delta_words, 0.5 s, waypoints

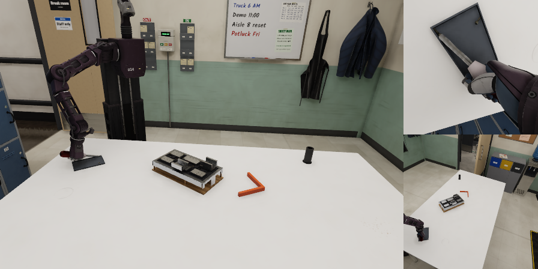R -652 649 1121, -64 67 38, 39 71 -59, 0, tips 30 53 87, 16 29 60, 5 28 60, -7 24 56, -18 24 54. Base. Camera 671, 1 41 91, 100 -2 0

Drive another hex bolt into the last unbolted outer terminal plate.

R left 5 up 1 away 9 tipaway 2 cw 5 tipleft 1t499502499i501509485m500511490r499511489l500510483 B500500500
